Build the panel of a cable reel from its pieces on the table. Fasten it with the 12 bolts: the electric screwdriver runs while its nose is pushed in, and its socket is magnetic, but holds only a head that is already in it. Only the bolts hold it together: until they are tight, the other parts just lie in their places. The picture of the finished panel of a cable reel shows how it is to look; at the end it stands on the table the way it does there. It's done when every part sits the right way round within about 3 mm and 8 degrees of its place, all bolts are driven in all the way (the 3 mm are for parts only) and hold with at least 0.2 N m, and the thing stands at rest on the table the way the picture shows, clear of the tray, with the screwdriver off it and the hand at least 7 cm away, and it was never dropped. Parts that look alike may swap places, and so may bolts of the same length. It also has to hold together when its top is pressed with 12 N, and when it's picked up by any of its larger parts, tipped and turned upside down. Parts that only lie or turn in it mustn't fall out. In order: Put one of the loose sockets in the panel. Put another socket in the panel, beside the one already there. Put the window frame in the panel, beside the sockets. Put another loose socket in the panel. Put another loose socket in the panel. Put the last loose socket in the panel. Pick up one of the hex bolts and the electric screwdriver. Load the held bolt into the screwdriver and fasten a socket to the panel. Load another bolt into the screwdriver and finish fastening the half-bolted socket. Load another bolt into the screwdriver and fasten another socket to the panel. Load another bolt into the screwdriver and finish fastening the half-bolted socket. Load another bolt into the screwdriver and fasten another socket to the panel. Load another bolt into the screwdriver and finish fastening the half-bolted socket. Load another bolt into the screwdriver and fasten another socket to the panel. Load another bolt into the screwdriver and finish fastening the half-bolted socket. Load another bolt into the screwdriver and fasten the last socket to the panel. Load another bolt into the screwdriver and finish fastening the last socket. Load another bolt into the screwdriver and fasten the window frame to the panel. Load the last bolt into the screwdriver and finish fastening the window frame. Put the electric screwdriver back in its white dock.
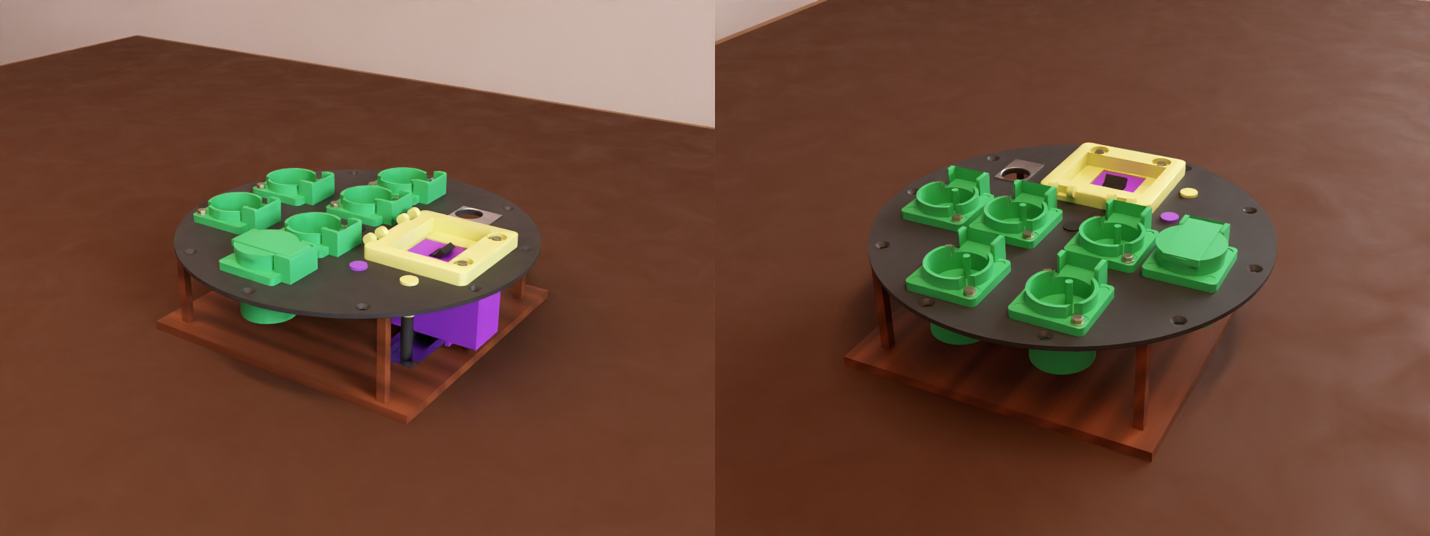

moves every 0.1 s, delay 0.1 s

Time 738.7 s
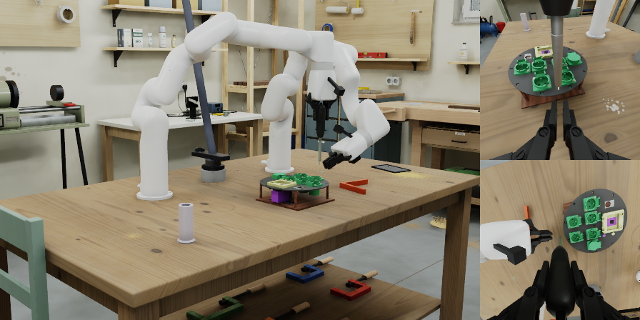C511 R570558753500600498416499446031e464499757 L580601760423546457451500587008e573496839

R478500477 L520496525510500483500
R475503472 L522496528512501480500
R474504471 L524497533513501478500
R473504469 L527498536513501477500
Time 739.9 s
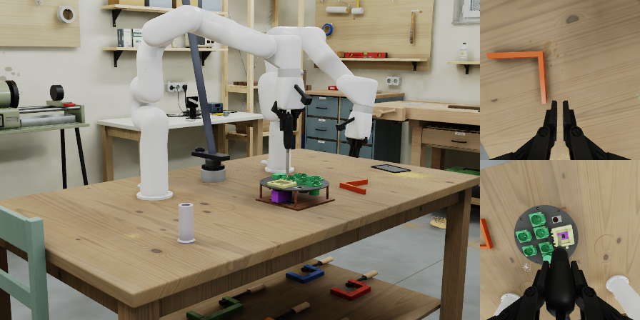C511 R538563718500600498416499446031e434487739 L612599802485598491452501588008e543487857

R490500487e491500491 L528503538507501489500
R494501493 L528503538506500490500
L527504537505500491500
L526506537504501492500
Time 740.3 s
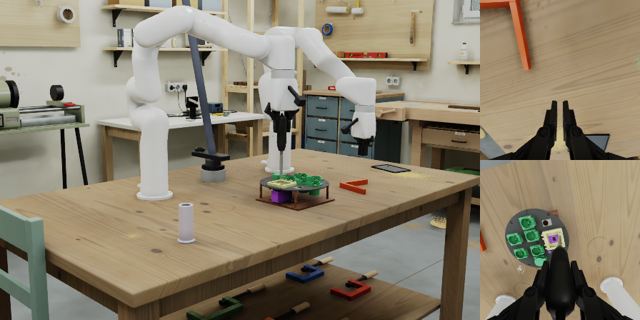C511 R534563712500600498415499447031e430487735 L624600818501600500453500588008e541487858

L525506536504501493500
L526507536504500494500
L526507536503500495500
L526508537502500496500
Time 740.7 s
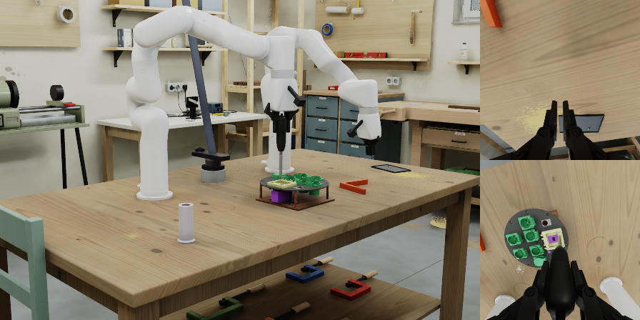C511 R533563712500600498416499446031e430487735 L636603834511599506454500589008e544487858

L527508536502500496500
L526509537502501497500
L525509538501501498500
L526509537501500498500
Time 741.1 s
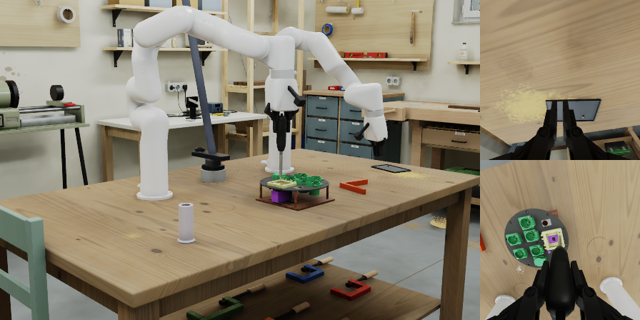C511 R534563712500600498416499446031e430487735 L647607849515598508454500589008e553487858

L526510536501500498500
L526511535
L526514537
L523515533
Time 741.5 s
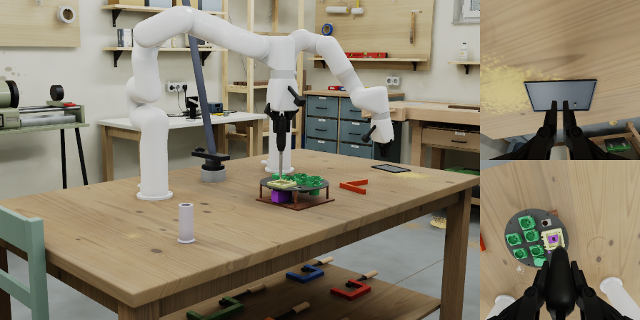C511 R534563712500600498416499446031e430487735 L659611865518598509455500589008e565490858

L521513529e525510509
L516508520500501499500
L510506514
L505503507
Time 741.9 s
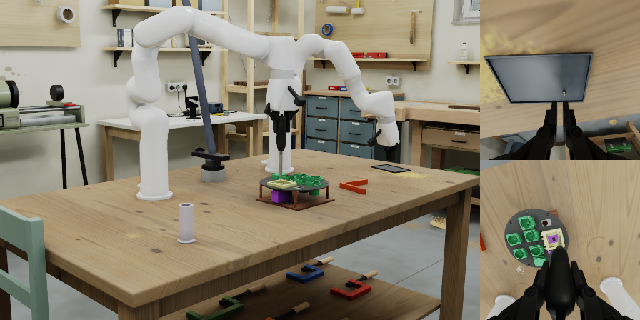C511 R533563712500600498416499446031e430487735 L667616878518598509455500589008e575494861

hold
hold
L500500500
L500500500
hold
